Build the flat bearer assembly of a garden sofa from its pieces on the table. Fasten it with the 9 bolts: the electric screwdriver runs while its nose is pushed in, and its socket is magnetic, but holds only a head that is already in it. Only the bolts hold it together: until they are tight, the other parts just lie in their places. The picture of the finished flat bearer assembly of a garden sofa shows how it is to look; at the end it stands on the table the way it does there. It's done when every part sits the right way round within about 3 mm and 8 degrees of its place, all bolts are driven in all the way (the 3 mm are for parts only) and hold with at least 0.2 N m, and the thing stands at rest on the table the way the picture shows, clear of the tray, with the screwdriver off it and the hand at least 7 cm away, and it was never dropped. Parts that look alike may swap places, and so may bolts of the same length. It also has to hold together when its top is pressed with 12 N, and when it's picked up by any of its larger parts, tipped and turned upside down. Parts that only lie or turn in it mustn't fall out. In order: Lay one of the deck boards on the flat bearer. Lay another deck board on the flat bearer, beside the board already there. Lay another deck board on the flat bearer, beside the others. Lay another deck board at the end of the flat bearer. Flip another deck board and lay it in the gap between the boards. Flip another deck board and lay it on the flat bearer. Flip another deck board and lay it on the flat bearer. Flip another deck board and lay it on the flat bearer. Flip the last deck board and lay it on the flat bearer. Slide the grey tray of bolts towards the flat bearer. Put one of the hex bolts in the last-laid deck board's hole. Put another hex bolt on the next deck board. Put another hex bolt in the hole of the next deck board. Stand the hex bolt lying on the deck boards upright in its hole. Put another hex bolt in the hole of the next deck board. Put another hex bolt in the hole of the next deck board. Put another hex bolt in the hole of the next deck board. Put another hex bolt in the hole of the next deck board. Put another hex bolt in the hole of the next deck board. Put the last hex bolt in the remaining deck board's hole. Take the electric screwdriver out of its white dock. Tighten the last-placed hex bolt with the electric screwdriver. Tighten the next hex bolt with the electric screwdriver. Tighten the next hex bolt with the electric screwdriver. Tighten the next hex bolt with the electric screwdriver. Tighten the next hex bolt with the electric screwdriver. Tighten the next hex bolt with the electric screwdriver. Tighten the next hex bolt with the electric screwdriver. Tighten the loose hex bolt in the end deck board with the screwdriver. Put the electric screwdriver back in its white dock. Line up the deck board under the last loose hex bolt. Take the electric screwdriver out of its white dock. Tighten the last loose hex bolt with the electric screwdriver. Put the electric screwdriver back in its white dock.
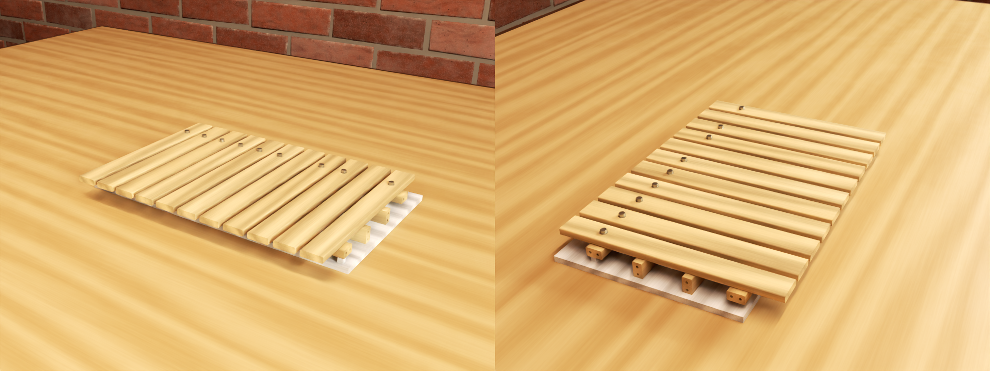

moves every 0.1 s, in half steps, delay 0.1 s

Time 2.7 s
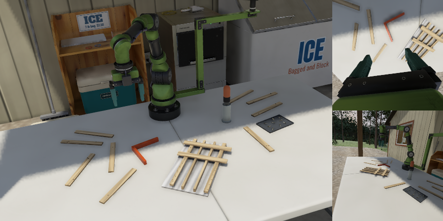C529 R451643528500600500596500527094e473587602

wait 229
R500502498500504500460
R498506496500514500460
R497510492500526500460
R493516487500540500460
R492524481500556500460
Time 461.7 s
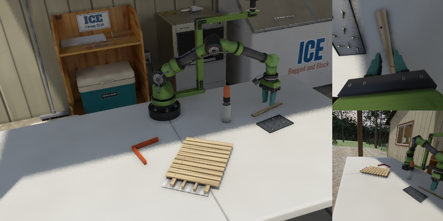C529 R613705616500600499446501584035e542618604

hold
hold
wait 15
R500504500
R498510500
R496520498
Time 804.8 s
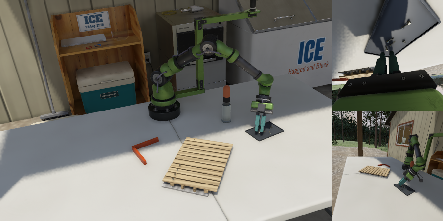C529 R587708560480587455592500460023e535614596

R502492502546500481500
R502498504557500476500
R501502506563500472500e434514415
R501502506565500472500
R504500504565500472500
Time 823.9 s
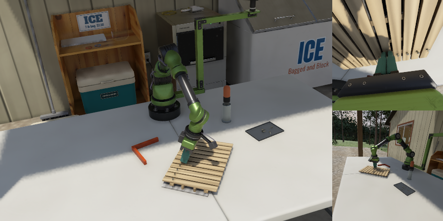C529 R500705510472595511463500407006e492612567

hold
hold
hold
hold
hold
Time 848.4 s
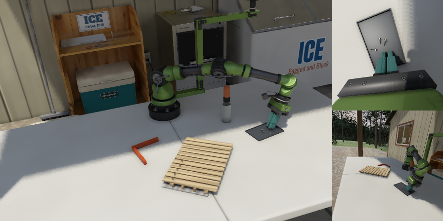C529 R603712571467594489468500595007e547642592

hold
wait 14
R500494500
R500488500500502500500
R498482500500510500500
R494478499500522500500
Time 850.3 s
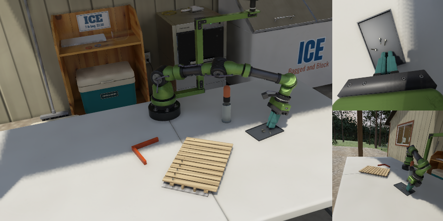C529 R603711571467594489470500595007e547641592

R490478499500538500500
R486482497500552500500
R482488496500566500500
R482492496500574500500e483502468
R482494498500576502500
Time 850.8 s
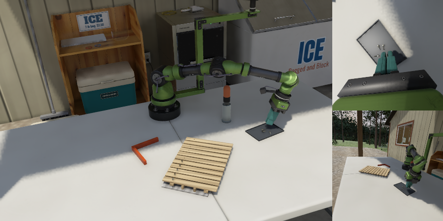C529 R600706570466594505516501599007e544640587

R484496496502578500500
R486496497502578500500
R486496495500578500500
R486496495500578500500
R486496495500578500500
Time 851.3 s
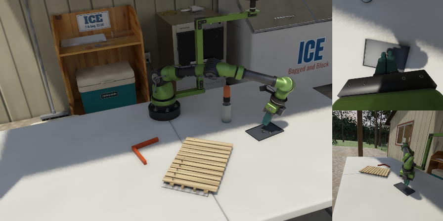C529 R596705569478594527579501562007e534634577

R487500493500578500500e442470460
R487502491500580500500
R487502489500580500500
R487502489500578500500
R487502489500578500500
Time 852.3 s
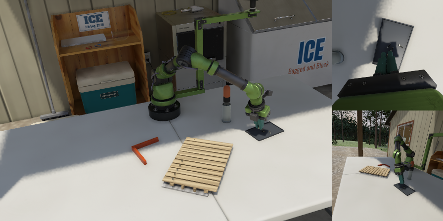C529 R589706564523594525573500432007e509616569

R491516491500544500500
R494516495500528500500
R498512498500512500500
R500510500500504502500
R500512500
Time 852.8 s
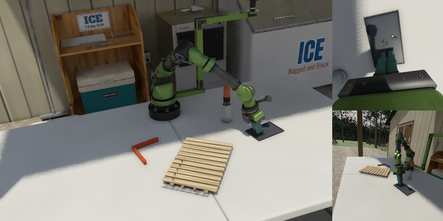C529 R587710562530594515545500411007e508612572

R500512500500500500500
R500510500e497510490
R500506500
hold
R500504500
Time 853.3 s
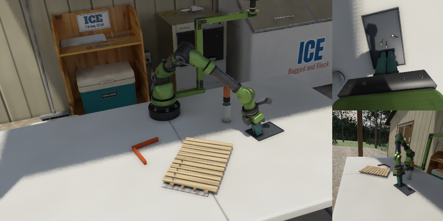C529 R587712562530594515544500410007e508614571

hold
hold
hold
hold
hold
R500504500500500500515
R500504500500500500505
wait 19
R500500498
R500496498
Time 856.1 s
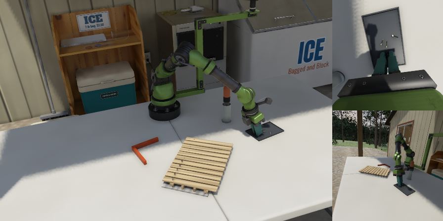C529 R587712562530594515544500410011e508613571

R500488498500500498500
R500480500505500492500
R498478500510500483515
R496480498515500471500
R496486500520500460500
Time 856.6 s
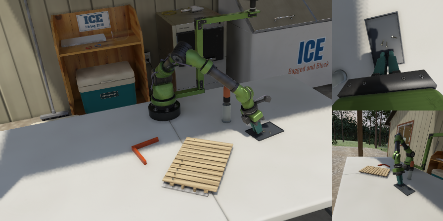C529 R587709561536591519544501410012e504613569

R494490499523500450500
R494492497525500448500
R494494495523500452500
R494496495520500460500
R494496497515500471500e442590478
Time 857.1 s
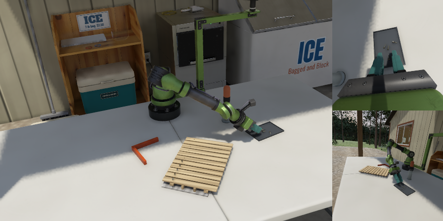C529 R585706561572559536545500410027e474639552

R496498498508500483500
hold
hold
hold
hold
hold
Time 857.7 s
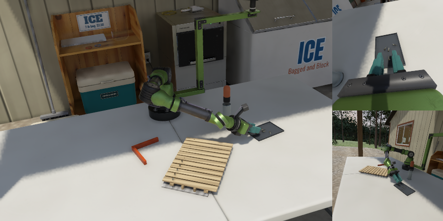C529 R585706560578549539545500411027e469646550

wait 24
R500500500500500500484
R502500502
R502502502
R504506500
R504508500
R504508502
R504510502
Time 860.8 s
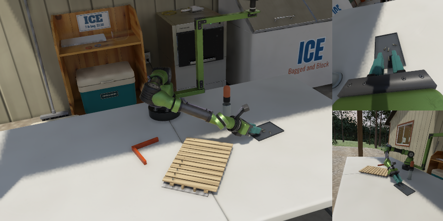C529 R585707561578549539545500411012e470647550

R504510500
R502510500
R502512500
R500512500
R500508500
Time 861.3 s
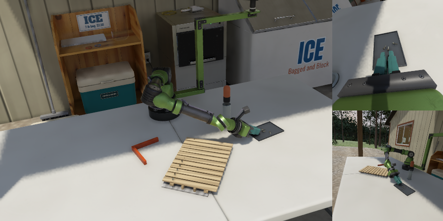C529 R586710561578549539545500411011e471649550

R500506500
hold
hold
hold
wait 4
R500504500500500500497
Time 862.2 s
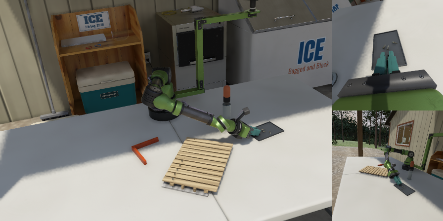C529 R586710561578549539545500411011e471650550

R500504500500500500506
hold
R498504500500500502506
hold
hold
hold
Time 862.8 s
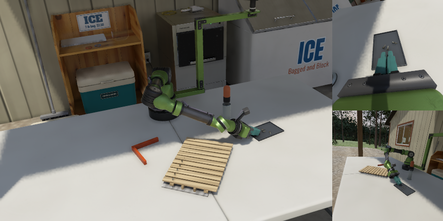C529 R586710561578548539545500411007e471650550

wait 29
R498502500500500500492
R498496500
R494488497500502502500
R488478495500504504500
R475472485497506510500
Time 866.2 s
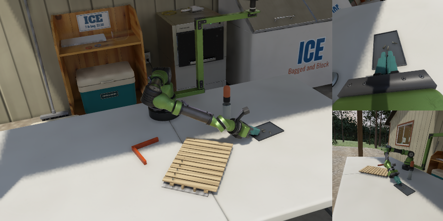C529 R586709561578549539544500410006e471649550

R458470478495512514500
R441472470492516519500
R425476462492520523500
R416478455491522527500e469408551
R410482455493524527500
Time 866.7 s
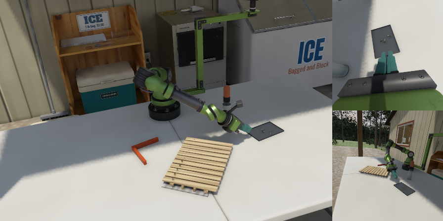C529 R572702554574562525532500405006e464628557

R410486457495524530500
R410486457495524530500
R410486455497524530500
R408490455499524530500
R408492457499524530500
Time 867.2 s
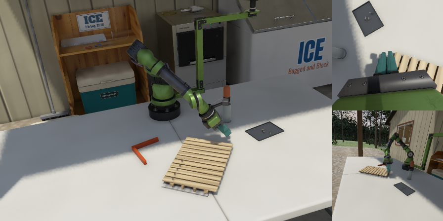C529 R545697540556583505507501400006e462603577

R407494461499524530500e518462542
R407498461501524532500
R407502461503524532500
R407504461505524531500
R406506458507524529500e513500495
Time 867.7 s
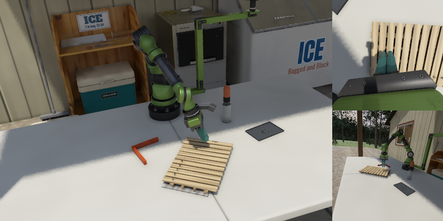C529 R522696530533594496486501401006e466596584

R409508461507522529500
R421508466506520525500
R436506474504516520500
R455504483505512515500
R473502491503508508500
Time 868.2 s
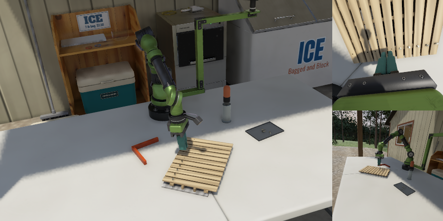C529 R498698520507600498465500406006e470598581

hold
hold
hold
hold
hold
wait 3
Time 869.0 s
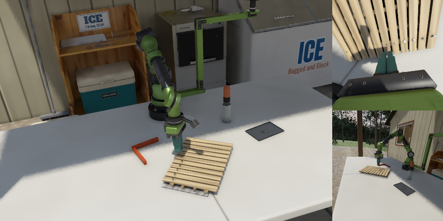C529 R496698519505600498463500407006e470598581

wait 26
R502502498502500504500
R509506495505500511500
R515510493508500521500
R521512492511500529500
R523512492513500531500
R523514494511500531500
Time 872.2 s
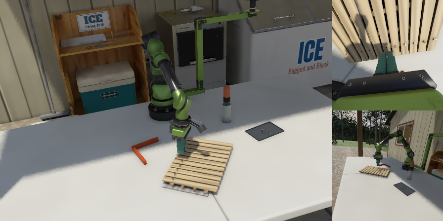C529 R499700518487599506463501407006e480603573

R517512496508500525500e537530470
R510510497505500515500
R506510497503500506500
R502510498
R500510498
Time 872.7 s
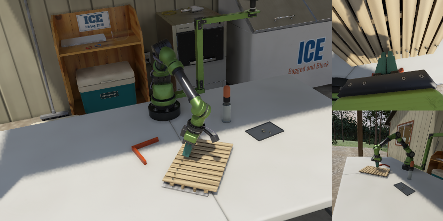C529 R503703517471595511463500407006e486609568

R498510500
R500508500
R500506500
hold
hold
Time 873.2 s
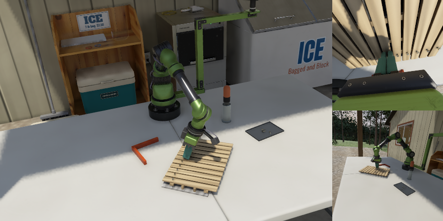C529 R503705516472595511463500407006e486609568

hold
hold
hold
hold
hold
hold
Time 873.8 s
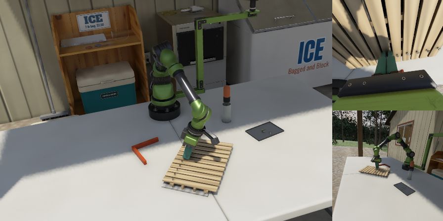C529 R503705516472595511463500407006e486609568

R500502500
R500504500
hold
hold
hold
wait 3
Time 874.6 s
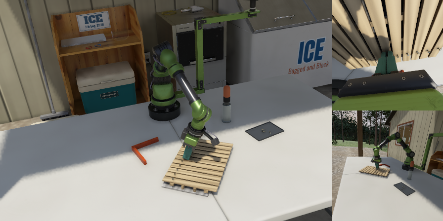C529 R503706516472595511463500407006e486610568

hold
R500500500500500500514
R500500500500500500509
hold
hold
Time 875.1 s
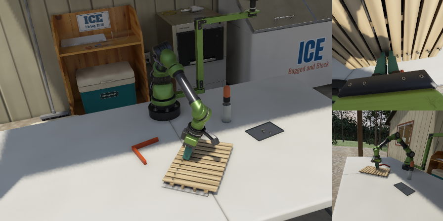C529 R503706516472595511463500407020e486610568

hold
hold
hold
hold
hold
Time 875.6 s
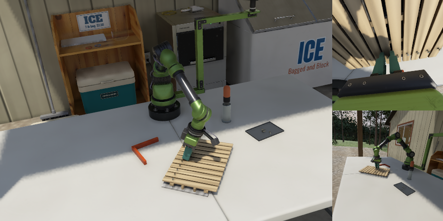C529 R503706517472595511463500407015e486610568

hold
hold
hold
hold
hold
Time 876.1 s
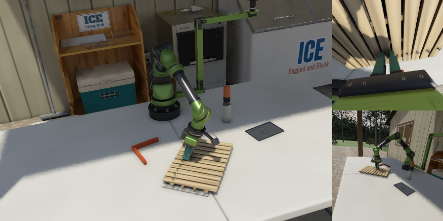C529 R503706516472595511463500407015e486610568

hold
hold
hold
hold
hold
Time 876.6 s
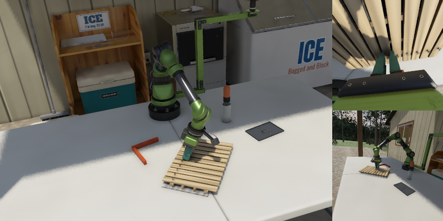C529 R503706516472595511463500407015e486610568

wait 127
R500498500
R500492500
R506484503500496498519
R517478510500488498500
R534476520498480496500
R556476528499468492500
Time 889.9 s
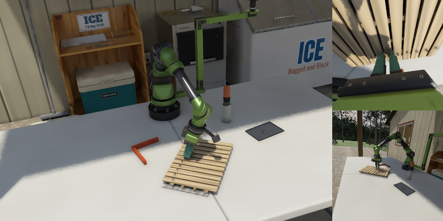C529 R504703517472596510467500406015e487608569

R573480537499458490500
R586486545499450490500
R592490549499446488500
R593494556501446486500e508488517
R593498556503446486500
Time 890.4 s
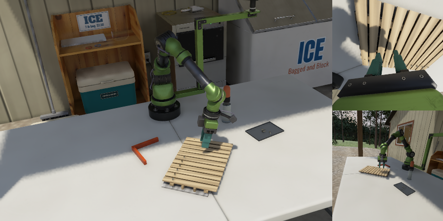C529 R525698528480598499507500400034e490601577

R593502556505444488500
R595504556505444488500
R593506554507446489500
R593508554507446489500e524520484
R591512553509446489500
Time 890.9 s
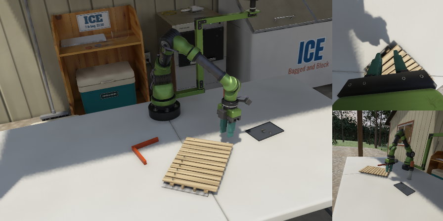C529 R553699545493600496561501421034e497603577

R591516555511446491500
R591518557511446491500
R589518557511446493500
R591520553511446493500e556550482
R588522549511448495500
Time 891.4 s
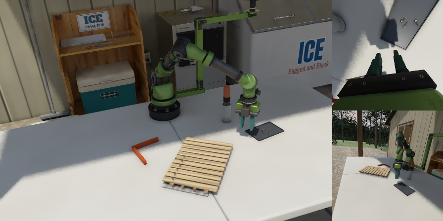C529 R575703559500600504590501457034e507610573

R574520546510456497500
R557518538508464497500
R540512524506474497500
R525506515504484498500
hold
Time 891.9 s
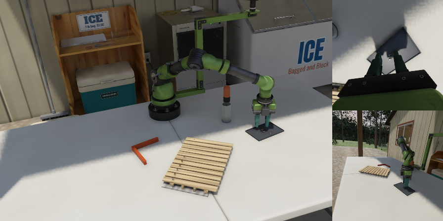C529 R594708570500599514600501496034e522623572

hold
hold
R500500500
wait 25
R500502500500500500488
hold
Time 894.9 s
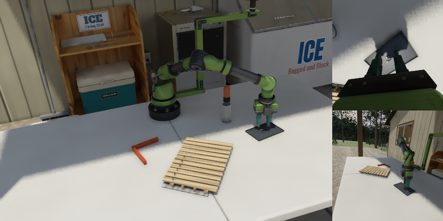C529 R595708571500599514600501497034e522623572

R500504498
R500508498
R502510500
R502508500
R500508500
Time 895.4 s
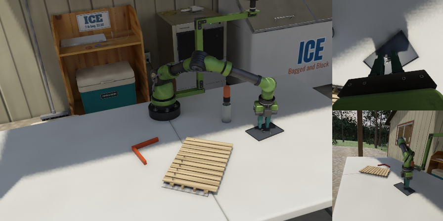C529 R595710571500599514600501497022e523625572

R498510498500502500500
R498512498
R500510500
R500508500
R500506500
